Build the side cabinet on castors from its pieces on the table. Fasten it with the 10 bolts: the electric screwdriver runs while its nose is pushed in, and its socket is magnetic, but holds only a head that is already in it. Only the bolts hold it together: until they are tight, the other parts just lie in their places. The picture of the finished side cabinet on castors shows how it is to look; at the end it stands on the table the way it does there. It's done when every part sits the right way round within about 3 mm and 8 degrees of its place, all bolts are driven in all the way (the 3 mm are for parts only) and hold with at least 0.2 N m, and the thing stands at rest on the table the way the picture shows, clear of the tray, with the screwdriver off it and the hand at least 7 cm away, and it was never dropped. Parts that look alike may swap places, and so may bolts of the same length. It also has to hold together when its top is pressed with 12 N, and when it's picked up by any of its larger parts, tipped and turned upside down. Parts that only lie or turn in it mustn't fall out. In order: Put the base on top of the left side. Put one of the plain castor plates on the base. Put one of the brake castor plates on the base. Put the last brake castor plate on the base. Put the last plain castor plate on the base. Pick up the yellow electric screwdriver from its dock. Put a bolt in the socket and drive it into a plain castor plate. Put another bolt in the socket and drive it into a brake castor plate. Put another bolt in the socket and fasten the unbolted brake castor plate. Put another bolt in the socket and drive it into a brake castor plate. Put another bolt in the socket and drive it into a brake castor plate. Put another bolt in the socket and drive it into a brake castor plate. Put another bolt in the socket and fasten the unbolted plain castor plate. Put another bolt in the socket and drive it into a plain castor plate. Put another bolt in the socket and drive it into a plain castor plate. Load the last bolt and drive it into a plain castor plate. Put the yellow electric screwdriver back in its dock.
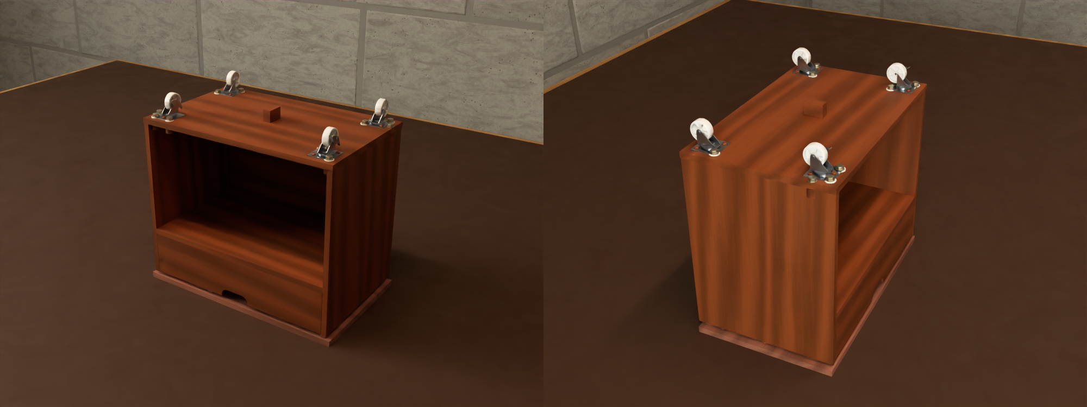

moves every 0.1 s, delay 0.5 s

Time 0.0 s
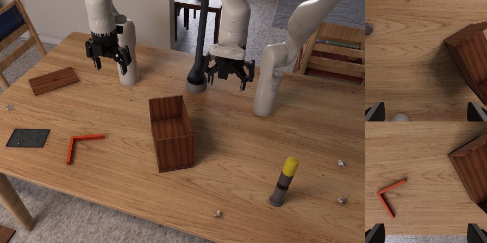C545 R447654461500600500595500468085e413571532 L538648433500600500405499532085e610573465

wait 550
R496502504500503500500 L500505496
R491506510500506500500 L499511490501500499500
R483511518500511500500 L498520481503499499500
R477515525500516500500 L497527472503498499500
R472518529500519500500 L496533467504498498500
R469520531500520500500 L494535466504499498460
R467520532500521500500 L495536464503498498460
R468519532500521500460 L496537464503498498460
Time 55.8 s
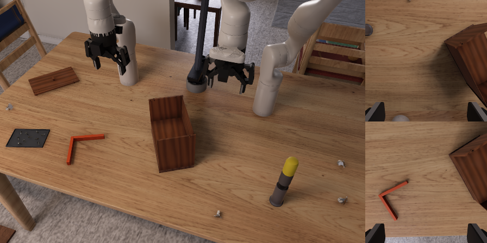C545 R445656463500600500593500463085e414570535 L538650431500600501405500532085e609574462

R468519532500521500460 L495537465503499498468
R468519531500521500460 L495537466503499498500
R467520531500521500500 L495535466503498498500
R467520531500520500462 L497536466503498498500
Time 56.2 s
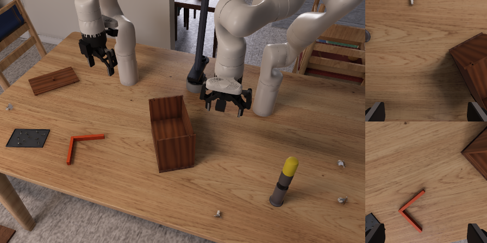C545 R433663474500600500580500440085e421566550 L536664417503600507405500530085e605583446

R467519531500520500500 L498537467503498498500
R467519532500521500500 L498537468503499498500
R468518532500521500500 L497538469503499498500
R469517532500521501500 L496538471503498498500
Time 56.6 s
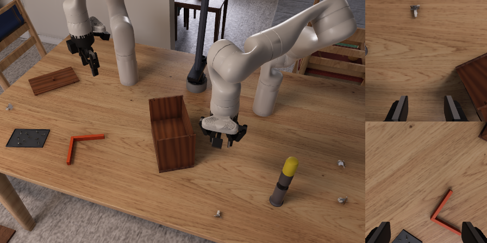C545 R419672488500600500557500418065e434564560 L534679402505599513404502528040e598596430

R470518532500521501500 L497539471503498497500
R470520532500520500500 L497538471503498497500
R470521532500520500500 L498538475503499498500
R469521531500521501500 L500536480502499498500
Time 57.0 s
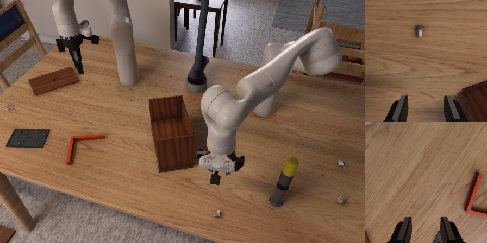C545 R404681501501600500529500404026e440564561 L534695388508598519403503525040e591611418

R469522530500521501500e471503507 L500528487501499498500
R469522530501520501500 L499518493
R470521531501520500500 L500508497
R470519531500521501500
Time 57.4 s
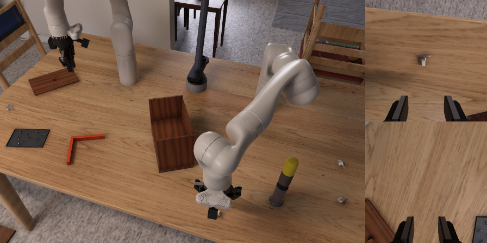C545 R391689515501600500498500400028e436564561 L532712375511596525403505523040e579629410

R470520531500521501500 L500500500500500500500
R470522531500520501500
R469524530501520501500
R468526529501520501500
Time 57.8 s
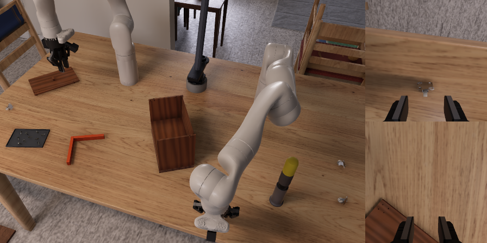C545 R377699528501600500467500406028e423565563 L532725369513595528403507522040e571642407

R471527526500520500500
R474526524500519500500
R481520517501514501500
R488513509501508501500
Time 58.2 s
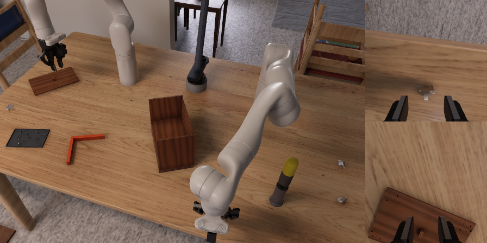C545 R364708542501600499439500420028e409569567 L533725369513595528403507522040e571642407

R495506503500504501500
hold
hold
hold
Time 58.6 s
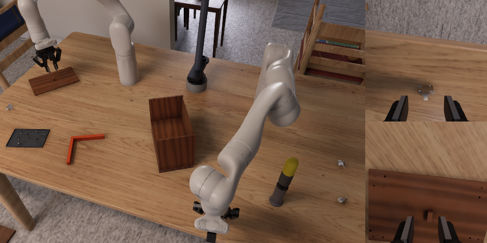C545 R352719553501600499419501442028e394575570 L532725369513595528403507522040e571642407

hold
hold
hold
hold
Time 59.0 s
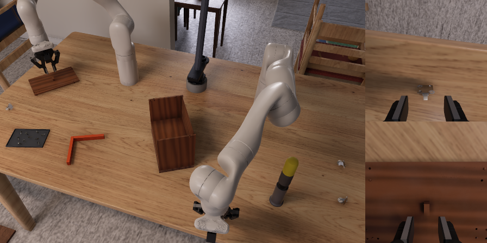C545 R348723556500600500414500449028e390578571 L532725369513595528403507522040e571642407

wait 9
R500501500 L500501500
R500504500 L501504501
R500508500 L501509502
R500514500 L503514503e510504496
R499518500 L503517505
R500518500 L503516505
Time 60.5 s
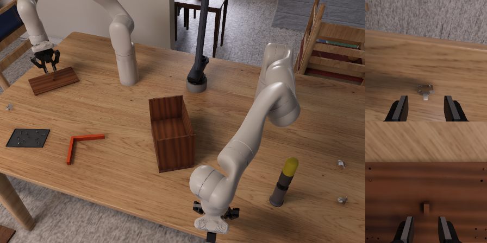C545 R348723556500600500414500449028e390577570 L532725369513595528403507522040e571642407

R500514500 L502513504499500500500
R500510500 L503509502
R499506500 L501506502
R500503500 L500503501
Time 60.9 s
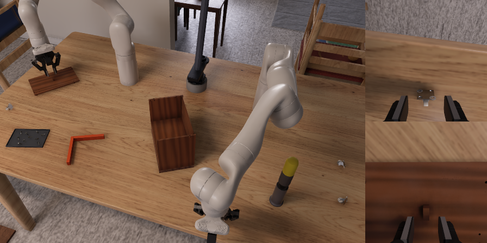C545 R348727556500600500414500449028e387579570 L533730370513595528403507522040e573643407

hold
R500500500
R500500500500500500472 L500500500500500500477
hold
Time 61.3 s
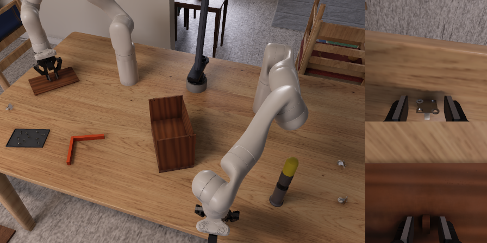C545 R348733556500600500414500449028e381583570 L534735372513595527403508522040e577644406

hold
hold
hold
hold
hold
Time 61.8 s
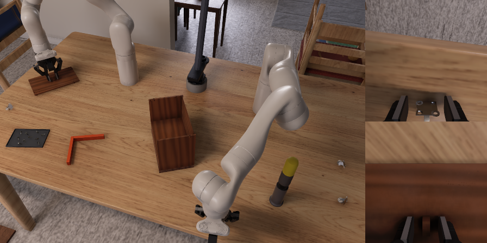C545 R348734556500600500414500449028e381583569 L534735372513595527403507522040e577644406

L500500500500500500490
hold
hold
hold
hold
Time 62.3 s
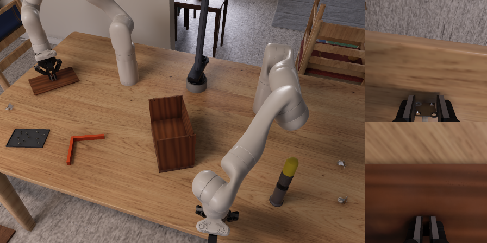C545 R348734556500600500414500449007e381583569 L534736372513595527403508522024e577644406

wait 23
R500498500
R500495500
R502488498500499500500
R508479494500497500500
R515472488500495500500
R524470482500493500500
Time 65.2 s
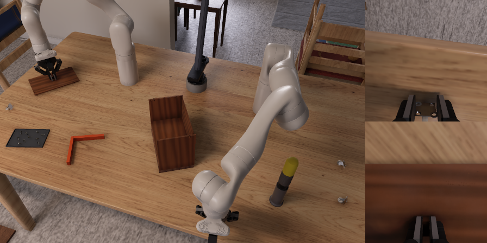C545 R348734556500600500414500449007e381583569 L534736372513595527403508522024e577644406

R530471477500491500500
R533473475500490500500
R535476474500491499500
R536478473500491499500
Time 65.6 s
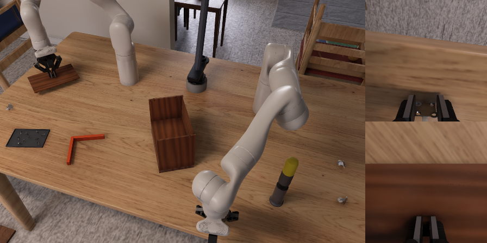C545 R351727554500600500416500446007e385580569 L534736372513595527403507522024e577644406

R536479473500491499500
R538480472500490499500
R539481471499490499500
R539482472500491499500
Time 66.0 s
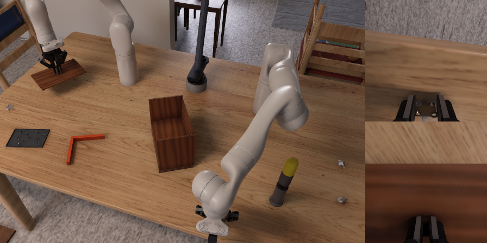C545 R364715544499600500424499435007e402571566 L534736372513595527403507522024e577644406

R539482471500491499500
R540484471499491499500
R540485470499491499500
R540485470499491499500
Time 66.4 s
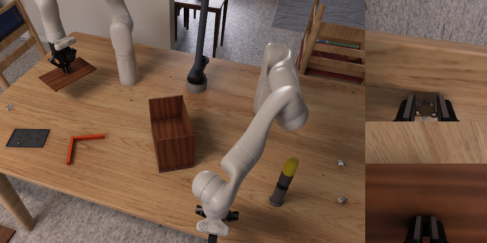C545 R380706533500600500434500425007e420566562 L534736372513595527403508522024e577644406

R540484469500490499500
R540486470500490499500
R539487470499491499500
R539488469499491499500
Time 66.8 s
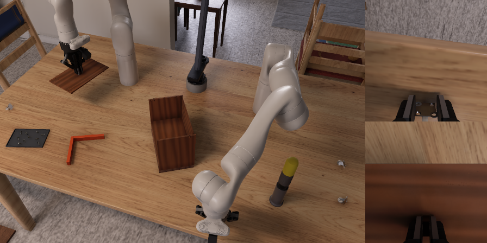C545 R398698521500600500444500417007e437564560 L534736372513595527403508522024e577644406

R540489468500491499500
R540490470500491499500
R538490470499491499500
R537491471500491499500e461502481
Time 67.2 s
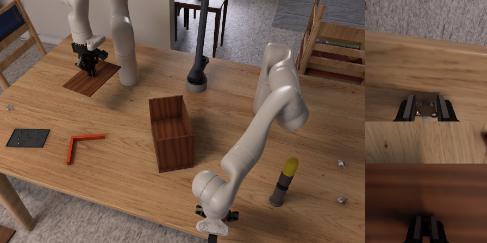C545 R415692508500600501457500410007e446564562 L534736372513595527403508522024e577644406

R537492472500491499500
R538492472500491500500
R538493472500491500500
R538495471499491500500
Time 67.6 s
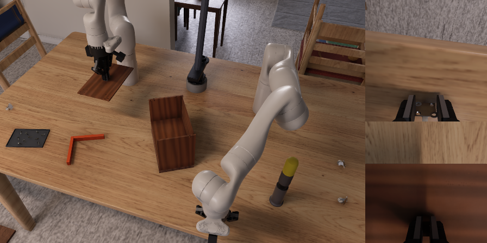C545 R433687496500600500469500405007e441564561 L534736372513595527403508522024e577644406

R539496470499491499500
R540495469500491499500
R540495469500490500500
R541497470499490500500
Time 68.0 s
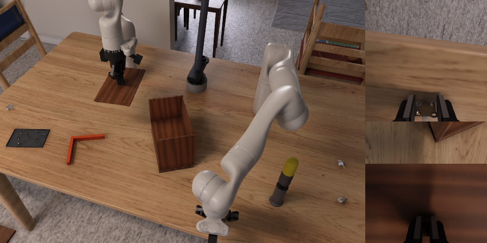C545 R449683484500600501483501402007e425565550 L534735372513595527403508522024e577644406

R541499470499491500500
R541500469499491500500
R539502470500491500500
R536507472500491500500
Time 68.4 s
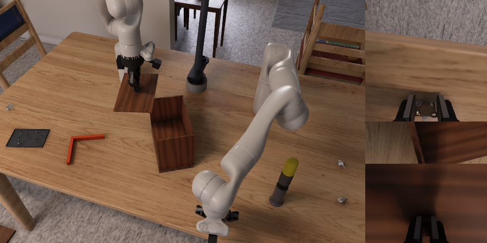C545 R466681471501600501496501400007e420570529 L534736372513595527403508522024e577644406

R528512477499493500500
R519513486499496499500e509514479
R509511494499498499500
R503507499
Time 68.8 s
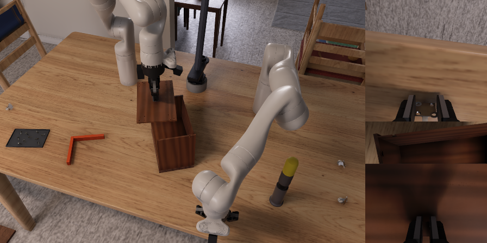C545 R484681458500600501510501401007e425578509 L534736372513595527403507522024e577644406

R500504500
R499501500
hold
hold
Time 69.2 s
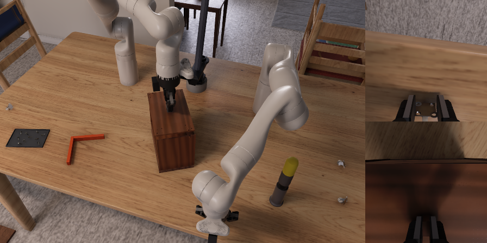C545 R495686450500600501519501402007e433586495 L534736372513595527403508522024e577644406

hold
hold
hold
hold
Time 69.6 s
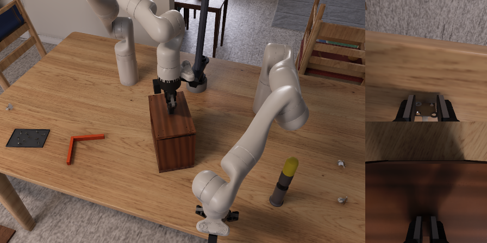C545 R495688450501600500520500402007e433587494 L534736372513595527403508522024e577644406

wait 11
R500500500
R500501500501500500500
R500502500
R500503500501500501500
R501503499
R500502499501500500500
R500501499
R500501498
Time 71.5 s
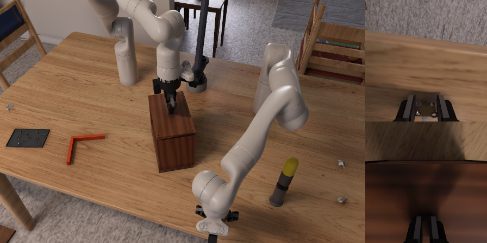C545 R495688450501600501520501402007e433587494 L534736372513595527403508522024e577644406

R500501498499500500500
R500502498
R500502499499500500500
R500503500499500500500
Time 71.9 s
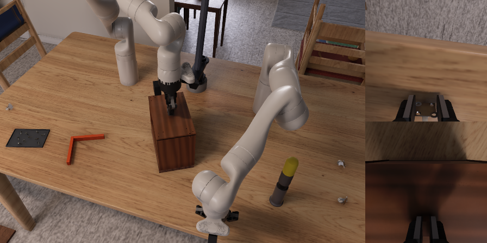C545 R495689450500600502520502402007e434588492 L534736372513595527403508522024e577644406

hold
R500502500499500500500
hold
R500501499
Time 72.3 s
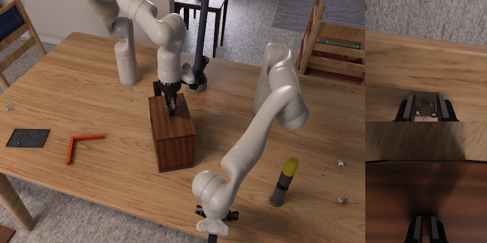C545 R495690449500600501520501402007e434588492 L534736372513595527403508522024e577644406

hold
hold
hold
hold
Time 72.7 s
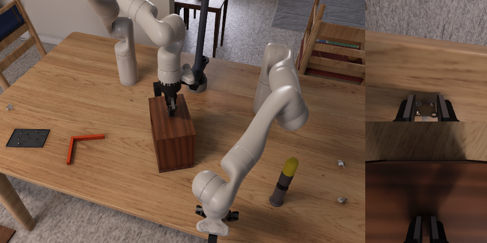C545 R495691450500600500520500402007e434588493 L534736372513595527403508522024e577644406

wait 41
R500501499500500500521
hold
hold
hold
hold
hold
R500499501
R500496501 L500497500
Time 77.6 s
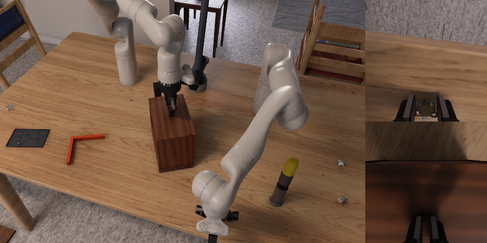C545 R495691450500600501520501402009e434588492 L534736372513595527403508522024e577644406

R500492500 L499493500
R501485500499501499500 L499483502501498501500
R501478500499503499500 L499475505502496502500
R500474500497509497500 L497466509504492504500
R499474502495515494503 L494461516506489505500
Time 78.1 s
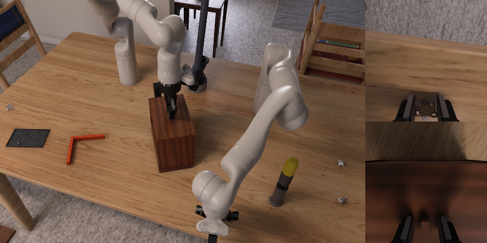C545 R495691450500600501520501402028e434588492 L534736372513595527403508522024e577644406

R500473503493521492500 L490460523507488506500
R501473503493525490500 L489460528509487506500
R501473503493527488494 L488462531510486506500e523484503
R501473504493527486500 L488463532510486506500
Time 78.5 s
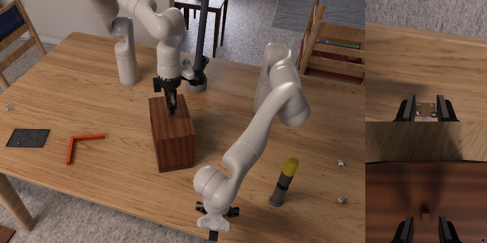C545 R496685450501600499518499402028e433585495 L534729373511595528402506519024e578640406

R502472506494527485500 L489463534510486505500
R502472506495526484500 L489463534510486505500
R504475504496525483500 L488465535511487505500
R504480503497523484500 L487468537512487505500
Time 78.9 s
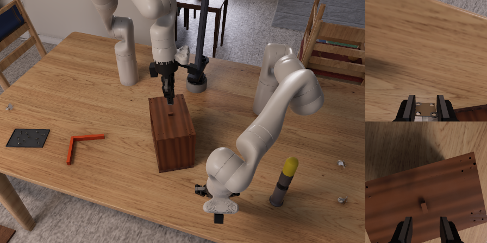C545 R496673451511599489488490401031e430576510 L530712382498592538400497502024e586631408

R503486501499517488500 L486470538512487505500
R503491500499510492500 L485470539512487505500e527489508
R501497500500505495500 L485472539513488505500
L486473539513488505500
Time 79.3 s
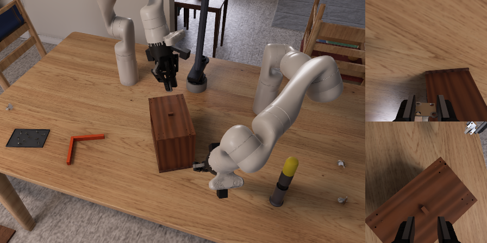C545 R496661453524593473447489416026e429567534 L525696396482586548402491480024e597622411

R500501500500500500500 L486476541513488504500
R501500500 L485480544513489504500
L484484544513490504500
L484487540513490504500
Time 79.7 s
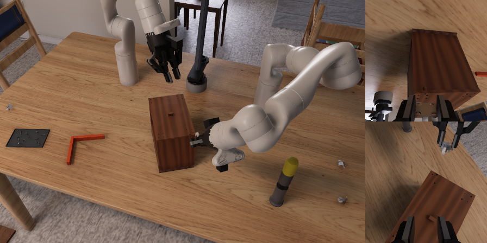C545 R498655454532587463426499433026e432565548 L519682412467576556409490460024e607616416

L488492531510493503500
L493496520507495502500
L497498510504497501500
hold
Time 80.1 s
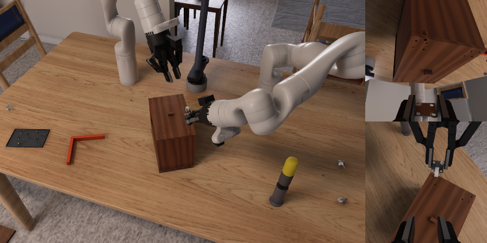C545 R498655454533587462425500434026e432565549 L512672430453562562418494444024e616611420

hold
L500500501
hold
hold
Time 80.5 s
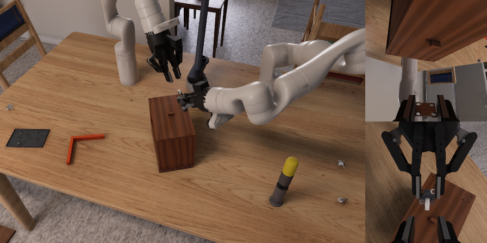C545 R498654454533587462425500434026e432565549 L506668443444551565424500435024e622610422

hold
hold
hold
hold
hold
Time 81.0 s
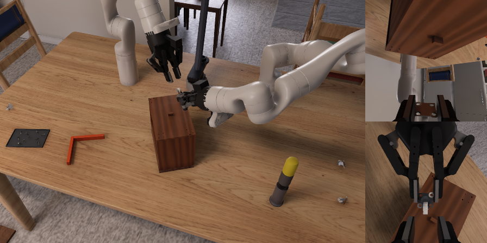C545 R498654454533587462425500434026e432565549 L506668444443550565425500434024e623610423

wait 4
R501501499
R502504498500500501500
R504509496500500502500
R506513494500501503500
R507514494500501503500
R506512494500501502500
R504510496
R502507498
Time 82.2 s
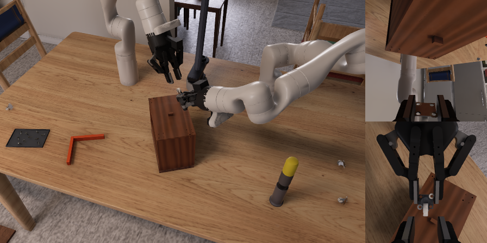C545 R499656453532587463425499434026e432565547 L506668444443550565425500434024e623610423

R501504500
R501502500
hold
hold
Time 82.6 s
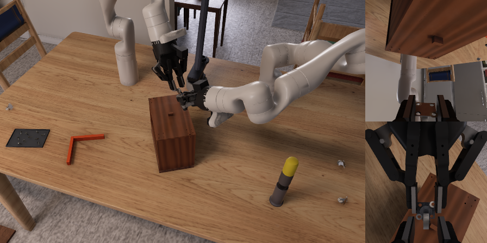C545 R502661450529588463424497435026e432566539 L506668444443550565425500434024e623610423

hold
R499499499500500500481
hold
R500500500
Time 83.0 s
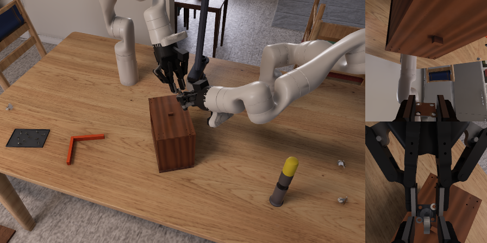C545 R502663450528588462424497435026e432566537 L506668444443550565425500434024e623610423

hold
hold
hold
hold
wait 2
